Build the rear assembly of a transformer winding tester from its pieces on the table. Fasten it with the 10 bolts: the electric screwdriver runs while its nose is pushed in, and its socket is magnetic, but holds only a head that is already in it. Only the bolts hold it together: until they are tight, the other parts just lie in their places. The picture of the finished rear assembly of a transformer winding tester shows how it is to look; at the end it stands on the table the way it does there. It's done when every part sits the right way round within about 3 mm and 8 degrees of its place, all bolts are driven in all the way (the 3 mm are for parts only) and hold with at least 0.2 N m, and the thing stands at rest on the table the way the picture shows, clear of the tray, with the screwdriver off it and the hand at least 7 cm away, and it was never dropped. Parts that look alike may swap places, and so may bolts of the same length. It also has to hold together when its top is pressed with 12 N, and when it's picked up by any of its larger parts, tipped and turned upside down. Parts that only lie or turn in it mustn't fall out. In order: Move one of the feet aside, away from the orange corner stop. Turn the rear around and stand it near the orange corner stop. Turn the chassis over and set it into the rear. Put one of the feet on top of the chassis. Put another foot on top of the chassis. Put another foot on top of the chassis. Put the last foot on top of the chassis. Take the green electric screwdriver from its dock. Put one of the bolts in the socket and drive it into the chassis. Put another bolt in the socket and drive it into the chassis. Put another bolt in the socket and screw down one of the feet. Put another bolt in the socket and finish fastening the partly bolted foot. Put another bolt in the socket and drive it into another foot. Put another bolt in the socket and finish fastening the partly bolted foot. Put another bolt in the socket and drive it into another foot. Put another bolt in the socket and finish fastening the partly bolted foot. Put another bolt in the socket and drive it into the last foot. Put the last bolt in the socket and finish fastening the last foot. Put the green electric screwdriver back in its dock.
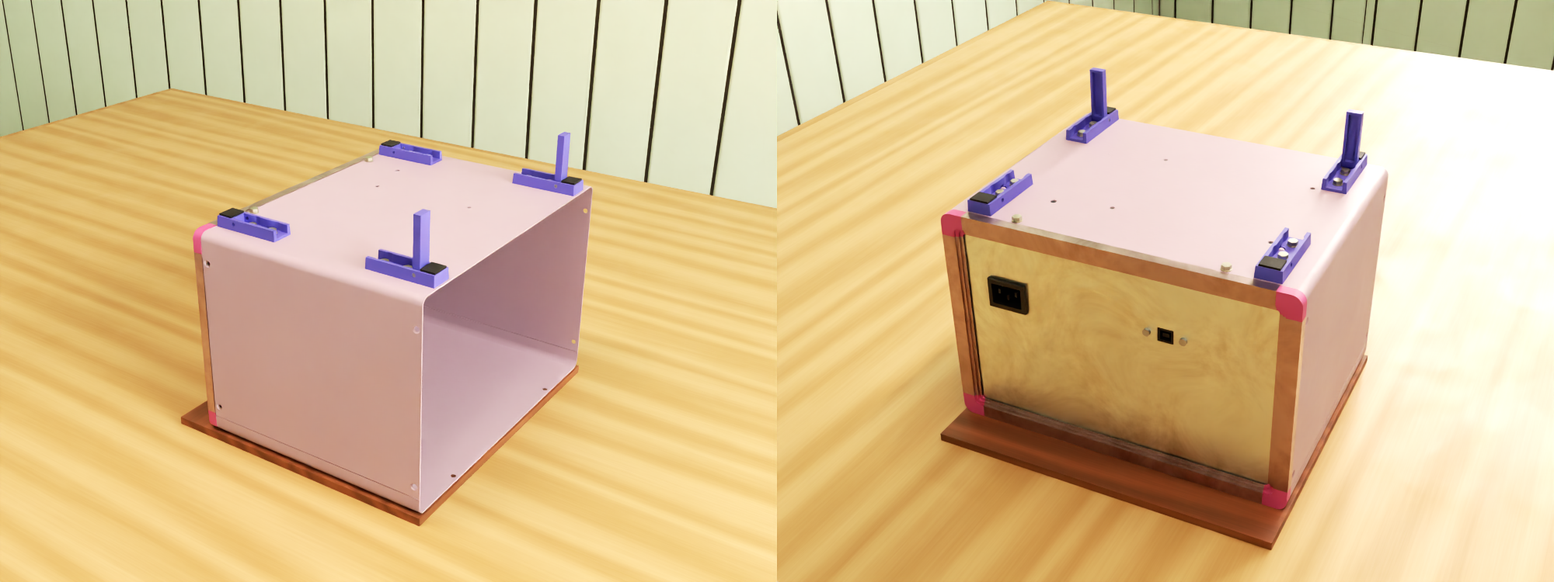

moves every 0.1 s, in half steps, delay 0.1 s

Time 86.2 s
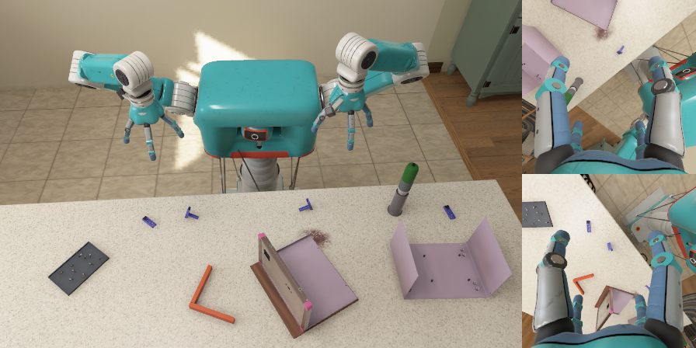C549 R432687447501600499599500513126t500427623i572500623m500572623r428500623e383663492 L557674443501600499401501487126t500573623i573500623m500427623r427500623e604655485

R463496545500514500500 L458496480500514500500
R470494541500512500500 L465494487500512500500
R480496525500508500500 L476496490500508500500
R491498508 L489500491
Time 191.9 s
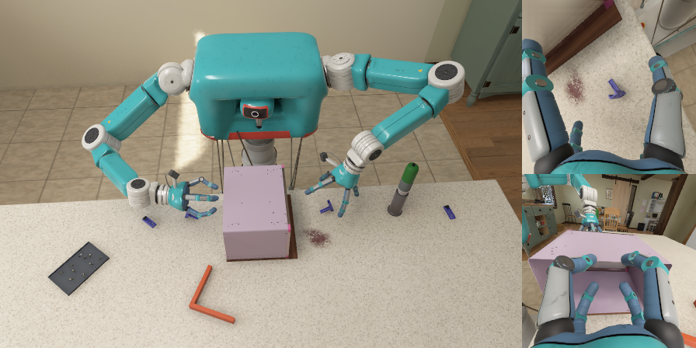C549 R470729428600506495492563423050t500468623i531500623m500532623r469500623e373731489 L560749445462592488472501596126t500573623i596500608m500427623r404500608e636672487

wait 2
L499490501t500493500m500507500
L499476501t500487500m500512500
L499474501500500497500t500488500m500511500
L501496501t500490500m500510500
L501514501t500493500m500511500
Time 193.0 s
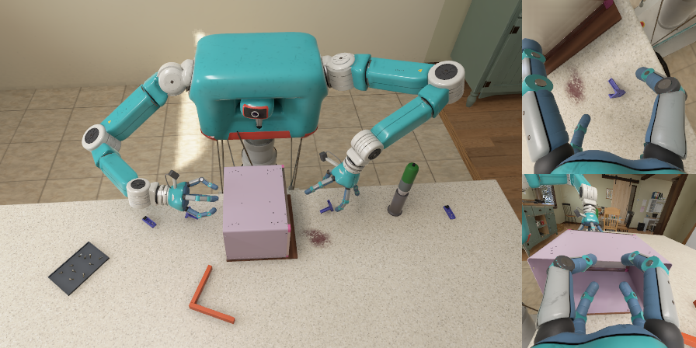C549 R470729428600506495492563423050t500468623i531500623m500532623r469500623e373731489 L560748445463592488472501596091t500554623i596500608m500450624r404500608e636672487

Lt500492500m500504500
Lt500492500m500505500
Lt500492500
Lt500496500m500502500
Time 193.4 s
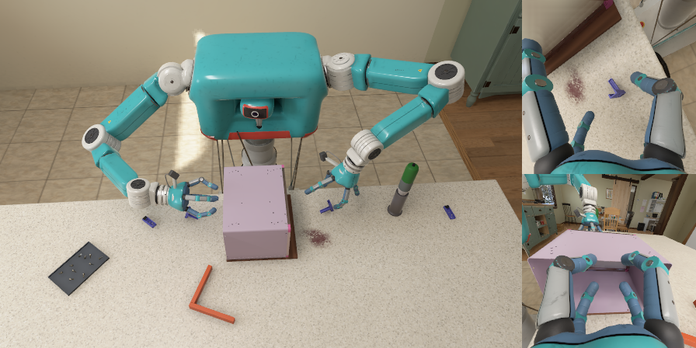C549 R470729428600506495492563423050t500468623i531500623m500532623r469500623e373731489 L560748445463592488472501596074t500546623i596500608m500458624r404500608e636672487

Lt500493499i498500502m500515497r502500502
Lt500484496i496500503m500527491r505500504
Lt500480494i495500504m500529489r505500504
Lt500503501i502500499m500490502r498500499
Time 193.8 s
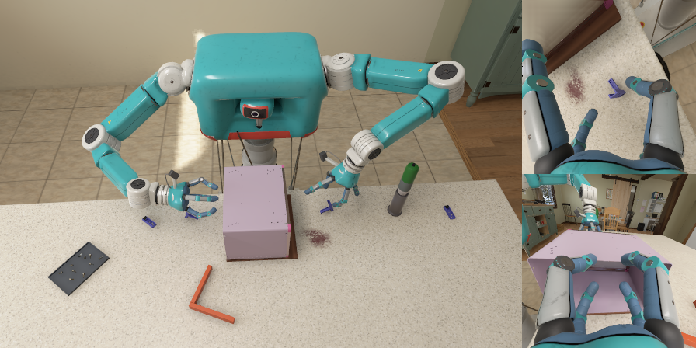C549 R470729428600506495492563423050t500468623i531500623m500532623r469500623e373731489 L560748445463592488472501596051t500536622i595500610m500471621r405500610e636672487

hold
hold
hold
hold
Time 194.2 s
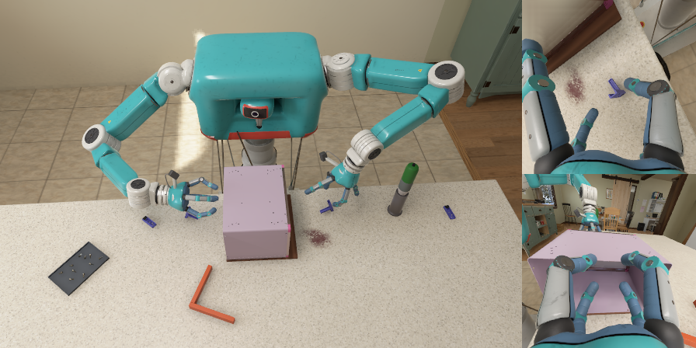C549 R470729428600506495492563423050t500468623i531500623m500532623r469500623e373731489 L560748445463592488472501596059t500537623i596500609m500465623r404500609e636672487

hold
hold
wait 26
Lt500496500m500503500
L499508501t500488500m500512500
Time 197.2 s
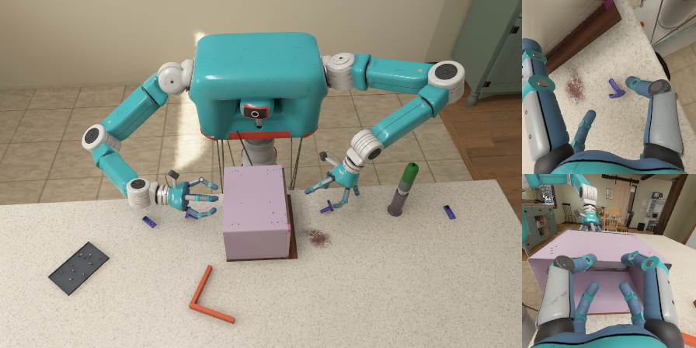C549 R470729428600506495492563423050t500468623i531500623m500532623r469500623e373731489 L560748445463592488472501596064t500539623i597500608m500462623r404500609e636672487

L499520501t500488500m500512500
L501524501499500501500t500496500m500503500
L503522500t500494498i498500502m500508498r501500501
L501520501t500490496i495500504m500514495r505500504
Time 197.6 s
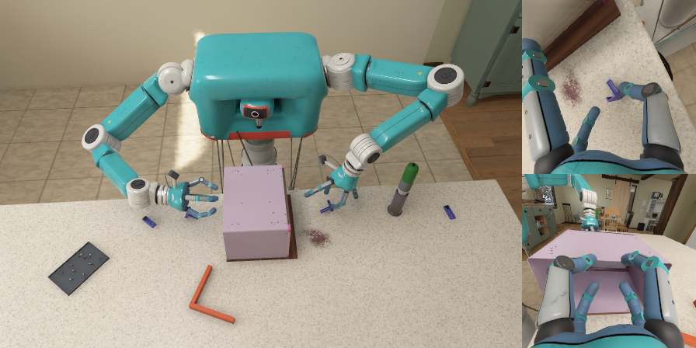C549 R470729428600506495492563423050t500468623i531500623m500532623r469500623e373731489 L560753445463592488472501596044t500529623i597500608m500471623r404500609e636674486

L500518503t500487495i495500504m500519493
L500512503i495500504m500514495r505500504
L500506503t500494498i495500504m500508497r505500504
Lt500508504i505500496m500489505r495500496
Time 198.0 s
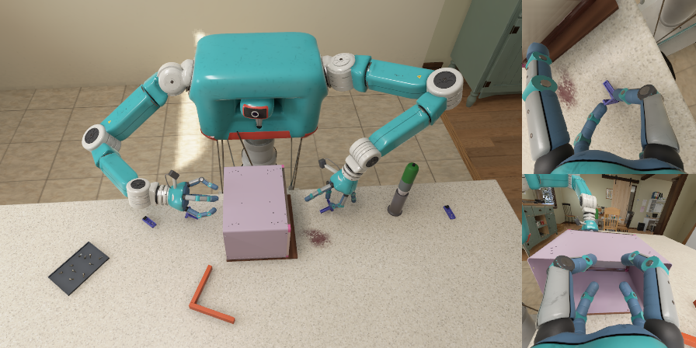C549 R470729428600506495492563423050t500468623i531500623m500532623r469500623e373731489 L560757445463592488472501596015t500516619i591500613m500487617r409500613e636676485

Lt500510505m500485507
Lt500508504m500490505
Lt500497499i501500499m500505499r500500499
Lt500490496i497500503m500516494r503500503
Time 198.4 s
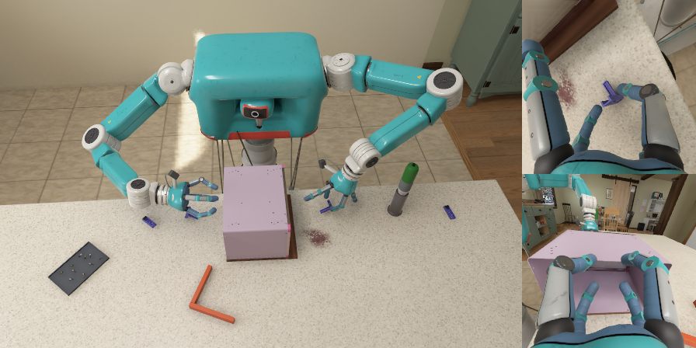C549 R470729428600506495492563423050t500468623i531500623m500532623r469500623e373731489 L560757445463592488472501596035t500525623i596500609m500476623r404500609e636677484

Lt500488495i494500505m500518492r505500504
Lt500492497r505500504
Lt500495498i495500504m500507497r505500504
Li495500504m500506498r505500504
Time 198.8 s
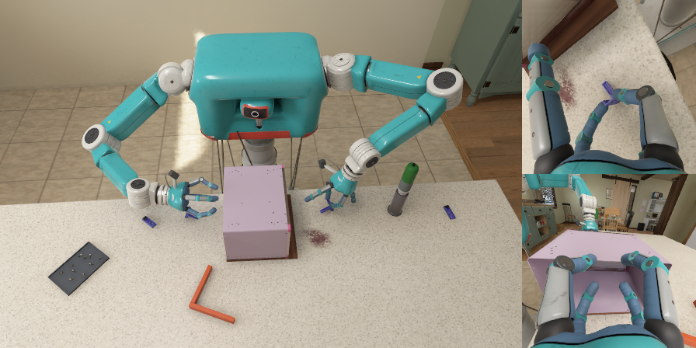C549 R470729428600506495492563423050t500468623i531500623m500532623r469500623e373731489 L560757445463592488472501596013t500516620i591500613m500489618r409500613e636677484

Lt500494498i494500504r506500504
Lm500507497r506500504
Lr505500503
Lt500494498i496500502m500509496r505500503
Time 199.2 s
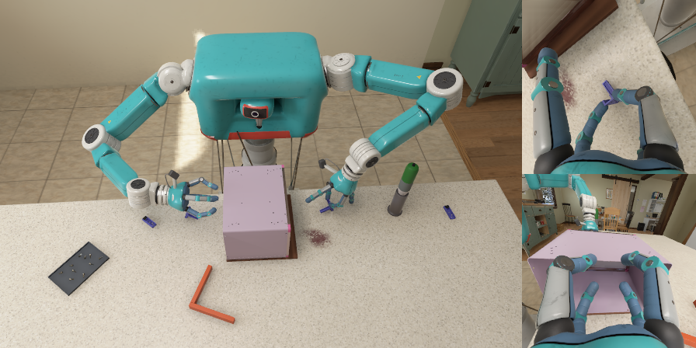C549 R470729428600506495492563423050t500468623i531500623m500532623r469500623e373731489 L560757445463592488472501596013t500515620i585500618m500489619r415500617e636676484

Li496500502r505500503
Li496500502
Lt500493497i495500502m500509496
Lt500492497i496500502
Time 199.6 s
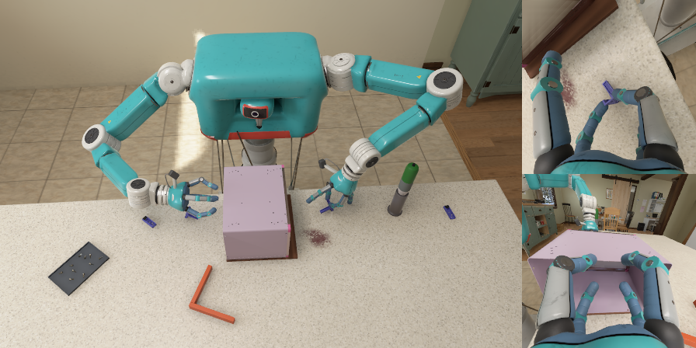C549 R470729428600506495492563423050t500468623i531500623m500532623r469500623e373731489 L560757445463592488472501596012t500515621i581500620m500489620r420500620e636676484

Li496500502m500510495
hold
Li498500501m500511494
Lt500492496
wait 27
Lm500511495
hold
hold
Lm500512494
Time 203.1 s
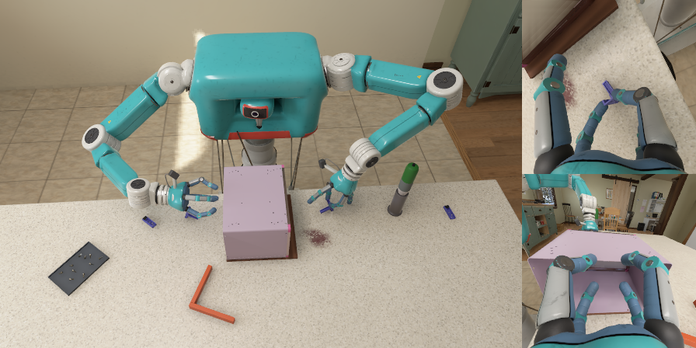C549 R470729428600506495492563423050t500468623i531500623m500532623r469500623e373731489 L560757445463592488472501596012t500514621i576500622m500489621r421500621e636676485

Rt500501500i498500500m500499500 Lt500491496
R503480500496498501500t500505500i495500500m500495500r504500500 L501482501501500501500
R509454497490498504500 L500456503500502503500
R513428493482496507500t500502500i499500500m500499500r502500500 L497428500500506506500
R516412488476494510500t500506498i491500497m500492498r508500498 L494410497500508511500
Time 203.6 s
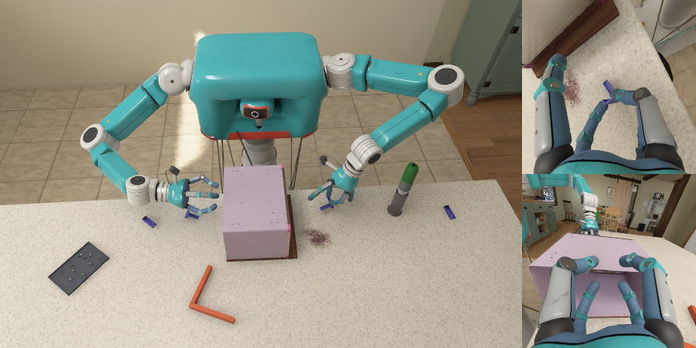C549 R471723427600508496492559419042t500473623i527500623m500528623r471500623e373729487 L560751445461591488473501596012t500514622i576500622m500489621r421500621e636675486

R522404482472492511500t500501500i499500500m500499500r502500500 L486402491500508514500
R527404479469492511500 L476404487501510516500e497472511
R536408474463490511500t500498501i503500501 L469406483501510516500
R546416470459486512500 L464410477500510517500
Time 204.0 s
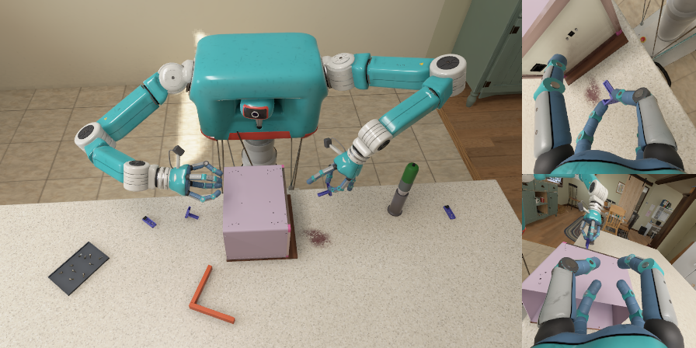C549 R476704423599515499494539408038t500474623i525500623m500526623r474500623e375718476 L556732443451587492479498598012t500514622i576500622m500489621r421500621e637669491

R557440473457484513500 L459410472500510517500
R563476478457484513500 L454410470498510516500
R558502485464488509500e550486460 L445412467498510516500
R554516492474492505500 L443418467498510518500
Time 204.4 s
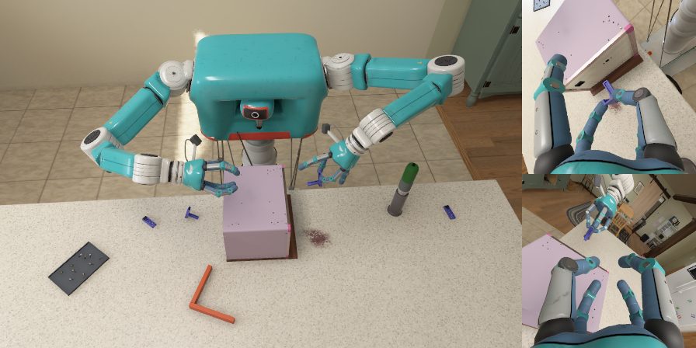C549 R489695418597525505503508400040t500474623i526500623m500526623r474500623e386710462 L546712436441580495487497599012t500514622i576500622m500489621r421500621e634666486

R547516499486496503500 L440426464497510520500
R540510501496498501500 L434434461497510520500
R525502500 L430444459498510521500
L431456458497512523500e451510450
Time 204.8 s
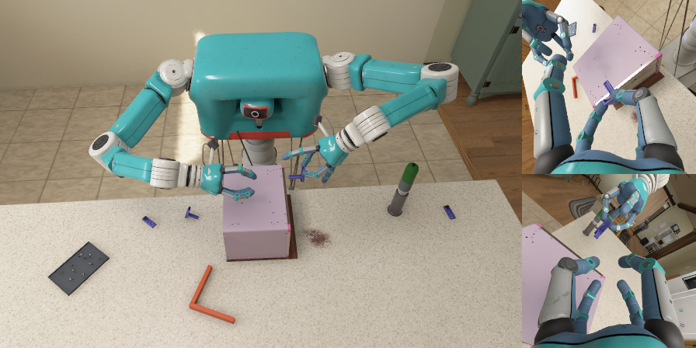C549 R498699417596527506506500400040t500474623i526500623m500526623r474500623e394710458 L532697428430571499495497600012t500514622i576500622m500489621r421500621e625665477

L438472459495512524500
L445490464497510523500t500492496
R500496503 L457508470497508520500
L471518478497506517500
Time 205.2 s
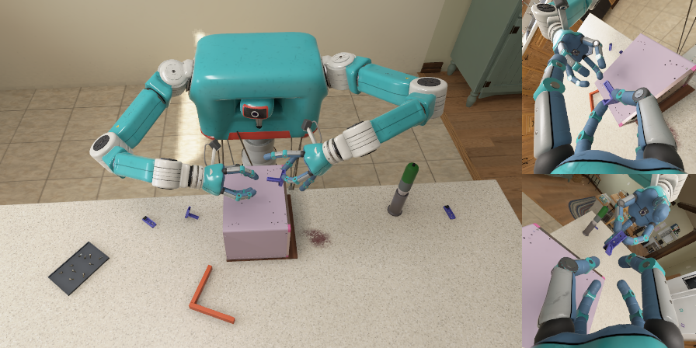C549 R499699417596527505506500400040t500474623i526500623m500526623r474500623e395710457 L519693419419559504504498600012t500514622i576500622m500489621r421500621e616669466

L485516490497504511500m500513493
L494506500
L499498501499500501500t500491495
hold
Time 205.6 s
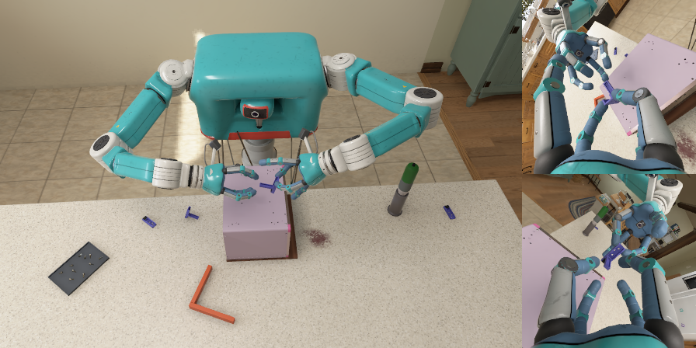C549 R499699417596527505506500400040t500474623i526500623m500526623r474500623e395710457 L516696417416553506507500600012t500514622i576500622m500489621r421500621e613675463

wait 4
L500496503
hold
hold
hold
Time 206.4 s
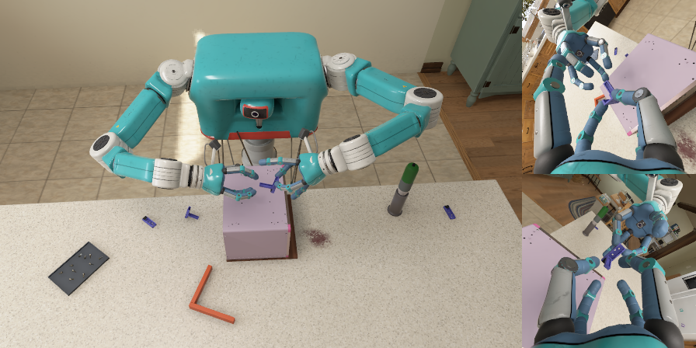C549 R499699417596527505506500400040t500474623i526500623m500526623r474500623e395710457 L516696417415553505507501600012t500514622i576500622m500489621r421500621e613675463

hold
hold
hold
hold
hold
hold
hold
Lt500492496
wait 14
R501498501
R510502504497508500500
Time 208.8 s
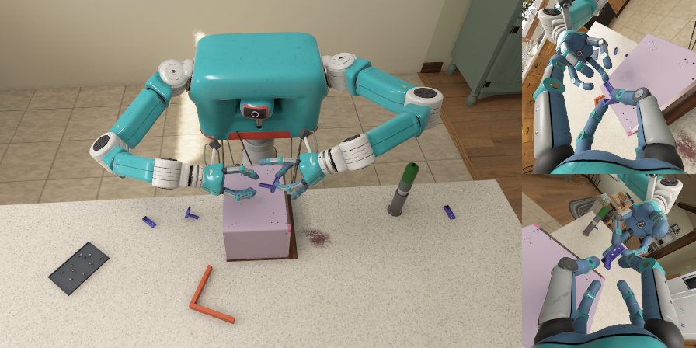C549 R499699417596527505506500400040t500474623i526500623m500526623r474500623e395710457 L516696417415553505507501600012t500514622i576500622m500489621r421500621e613675463

R522506509493516498500
R527508510493516498500
R530508508494512500500
R528504503
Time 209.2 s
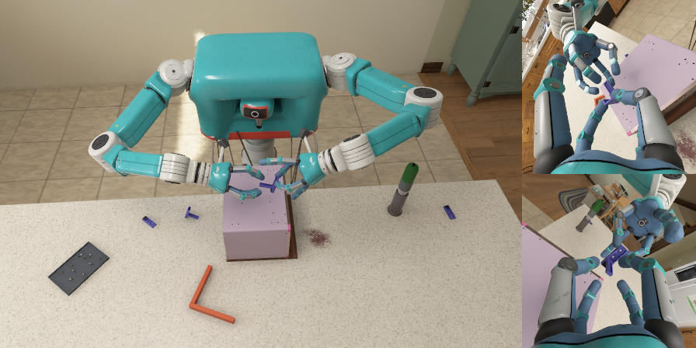C549 R503701418596526495496496400040t500474623i526500623m500526623r474500623e394710458 L516696417415553505507501600012t500514622i576500622m500489621r421500621e613675463

R524500502
R517500500
R511500500
R507498502
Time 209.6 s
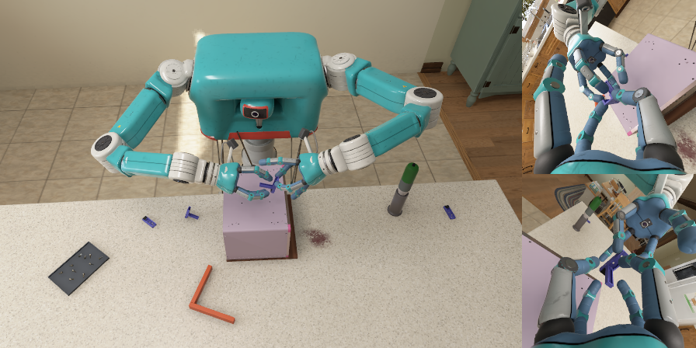C549 R508702418596526494495495400040t500474623i526500623m500526623r474500623e396709456 L516696417415553505507501600012t500514622i576500622m500489621r421500621e613675463

hold
hold
R499498501t500504500i496500500m500497500r502500500
Rt500506500i495500500m500495500r504500500
Ri495500500
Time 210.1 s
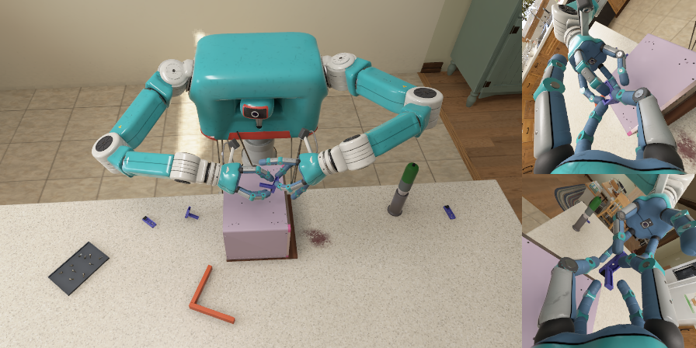C549 R508702418596526494495495400039t500474623i526500623m500526623r474500623e397710456 L516696417415553505507501600012t500514622i576500622m500489621r421500621e613675463

Rt500506500i495500500m500495500r504500500
Rt500506500i495500500m500495500r504500500
Rt500506500i495500500m500495500r504500500
Rt500506500i495500500m500495500r504500500
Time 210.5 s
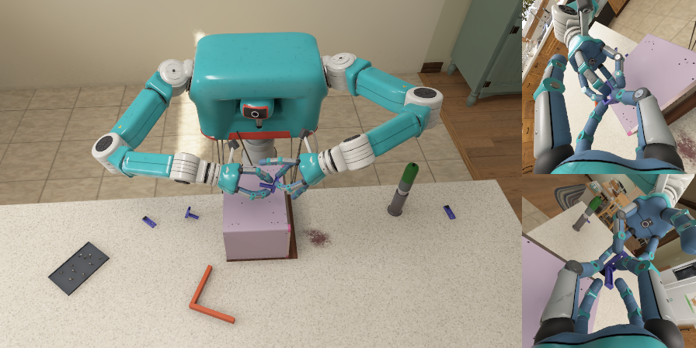C549 R508702418596526494495495400025t500482623i520500623m500521623r478500623e397710456 L516696417415553505507501600012t500514622i576500622m500489621r421500621e613675463

Rt500506500i494500500m500495500r504500500
Rt500506500i494500500m500495500r504500500
Rt500506500i494500500m500495500r504500500
Rt500506500i494500500m500495500r505500500
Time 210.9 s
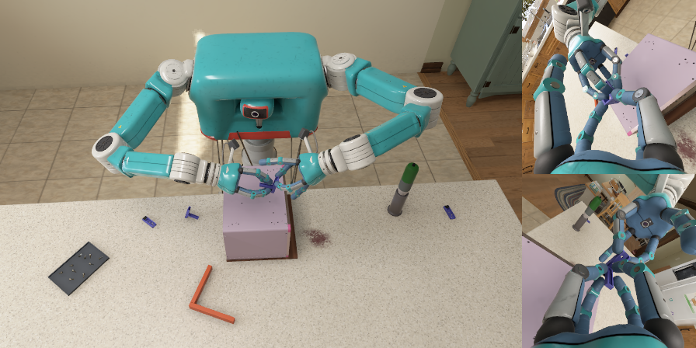C549 R508702418596526494495495400013t500489624i514500624m500515623r483500623e397710456 L516696417415553505507501600012t500514622i576500622m500489621r421500621e613675463

Rt500501499i494500499m500495499r505500500 Lm500513493
Ri494500499m500499499r505500500
Ri494500499r505500500
Ri495500500r505500500
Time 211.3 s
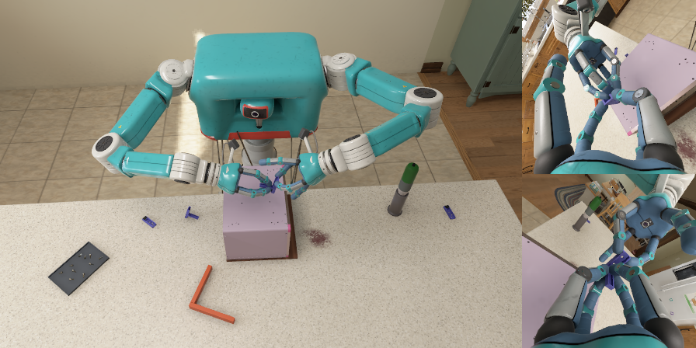C549 R508702418596526494495495400008t500491624i508500623m500512624r488500623e397710456 L516696417415553505507501600012t500514622i576500622m500489621r421500621e613675463

Ri500500499r505500500
Ri500500499r505500500
Rt500505497i491500495m500493497r507500496
Rt500511494i482500490m500485492r515500490
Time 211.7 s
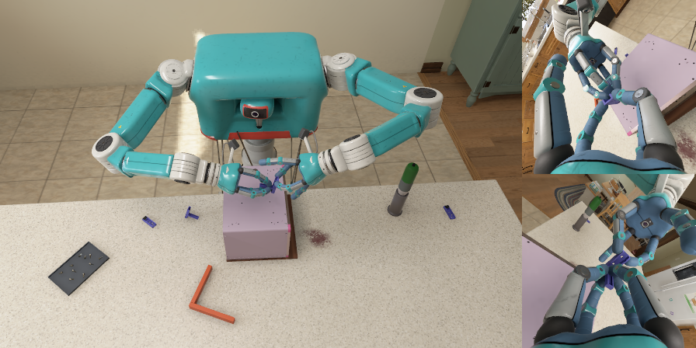C549 R508702418596526494495495400009t500490623i507500623m500513623r492500624e397710456 L516696417415553505507501600012t500514622i576500622m500489621r421500621e613675463

Rt500516490i475500483m500478486r521500484
Rm500480487
Ri477500484m500481488 Lt500495497m500508496
Ri478500484 Lt500499500m500501500
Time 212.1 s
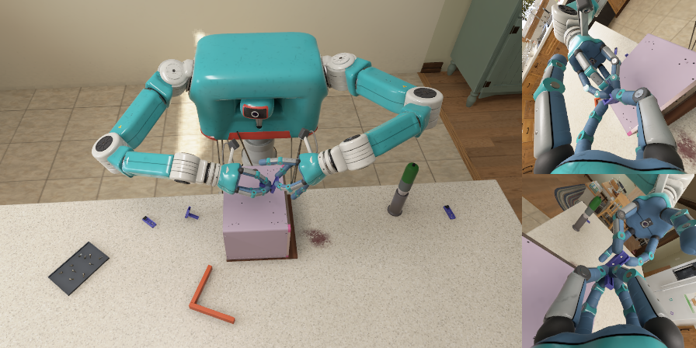C549 R508702418596526494495495400005t500492623i505500623m500510622r493500623e397710456 L516696417415553505507501600012t500514622i576500622m500489621r421500621e613675463

Lt500501500m500499500
Lt500502500m500497500
Lt500502500
hold
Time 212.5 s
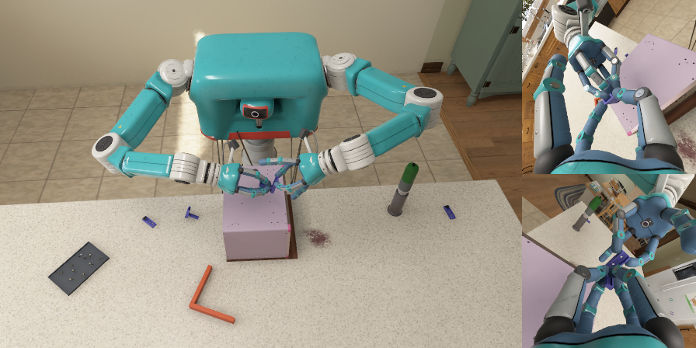C549 R508702418596526494495495400005t500492623i505500623m500510622r493500622e397710456 L516696417415553505507501600015t500516622i576500622m500487622r421500621e613675463

Lt500501500
Ri478499485r520499486 Li508500496m500497501r493500496
Ri478499485r520499486 L507494502t500501500i512500493m500496501r490500494
L520484500t500502500i512500493m500495501r490500494
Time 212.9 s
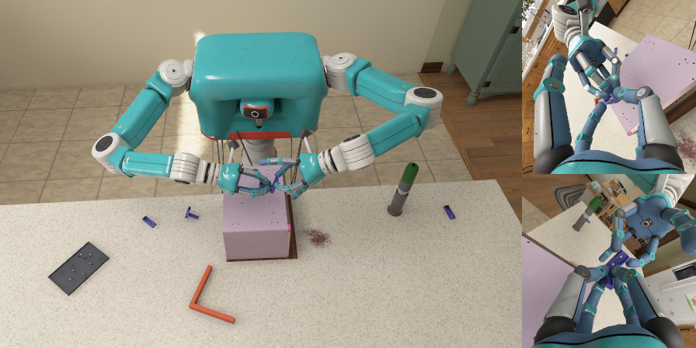C549 R508702418596526494495495400005t500492623i505500623m500510622r493500622e397710456 L516696417415553505507501600018t500518622i577500621m500486621r420500620e613675463

Ri478499484m501482488r520499485 L535474499t500502501i511500493m500496501r493500495
Ri478499484m501482488r520499485 L548468498i510500493
Ri478499484m501482488r520499485 L551466498i507500494r497500497
Ri478499485m501482489r520499486 L545468498i504500496r497500497e517488517
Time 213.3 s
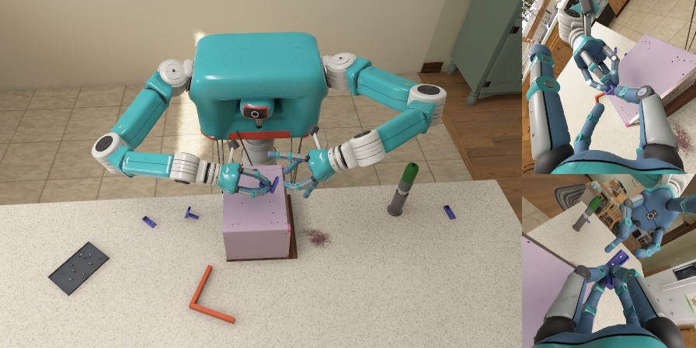C549 R508702418596526494495495400005t500492623i504500623m500510622r493500622e397710456 L523692416415553505507501600025t500520623i592500613m500481623r411500614e617674465

Ri478499485m501482489r520499486e497494500 L535474499i502500498r496500497
Ri478499485m501482489r520499486 L527480499i503500497r496500497
Ri478499484m501482488r520499486 L517486500
Ri478499484m501482488r520499486 L507496502r497500497
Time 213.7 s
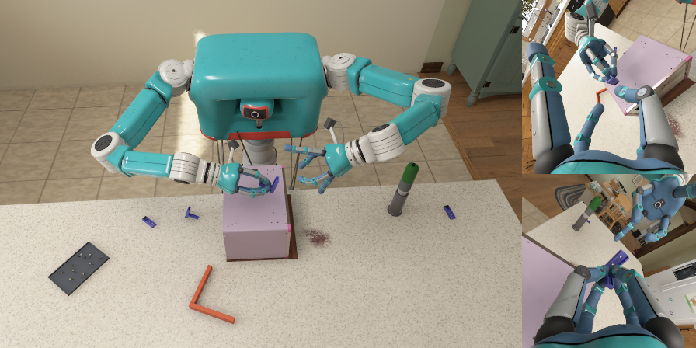C549 R508701418596526494495495400005t500492623i504500623m500510622r493500622e396708456 L531686416415553505507501600026t500520623i593500611m500481623r409500613e620671469

Ri478499484m501482488r520499486 Lr497500497
Ri478499484m501482489r520499486 Lr497500497
Ri478498484m501482489r520498486
Ri478498484m501482489r520498486 Lr497500497
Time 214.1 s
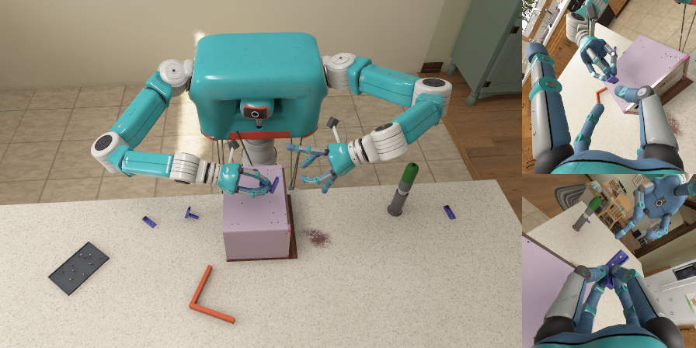C549 R508702418596526494495495400005t500492623i504500623m500510622r493500622e396709456 L532686416415553505507501600026t500520623i593500611m500481623r408500612e620671469

Ri478498484m501482489r520498486
Ri478498484m501482488r520498486
Ri478498484m501482488r520498486
Ri478498484m501482489r520498486
Ri478498484m501482489r520498486
R501486501500500503500i478498484m501482489r520498486
R501470501500500508500i478498484m501482489r520498486
R497462500500500520500i478498484m501482489r520498486
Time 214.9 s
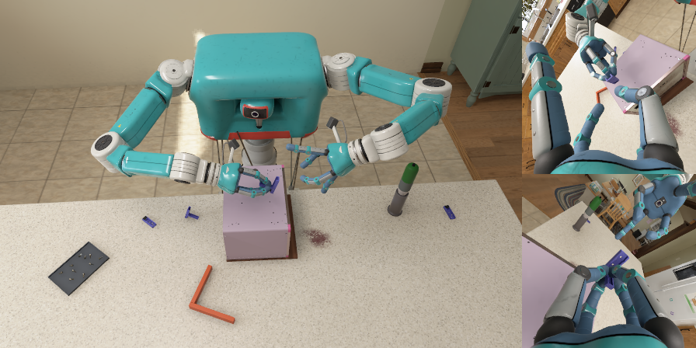C549 R508701418596527494495496400005t500492623i504500623m500510622r493500622e397708456 L532686416415553505507501600026t500520623i593500611m500481623r409500613e620672469

R489468497501500535500i478498484m501482489r520498486
R479480490502500548500i478498484m501482489r520498486
R469490485501500552500i478498484m501482489r520498486
R459502481502498554500i478498484m501482489r520497486
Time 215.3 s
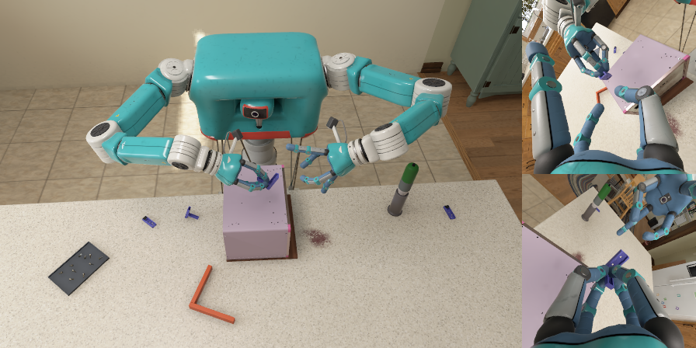C549 R506696416587549494496495400005t500492623i504500623m500510622r493500622e399693453 L532686416415553505507501600026t500520623i593500611m500481623r409500613e620671469

R454512478502498554500t500516490i478497484m501482489r520497486
R452520477501498552500i478497484m501482489r520497486
R452528477501498552500i478497484m501482489r520497486
R454534475503498552500i478497484m501482489r520497486
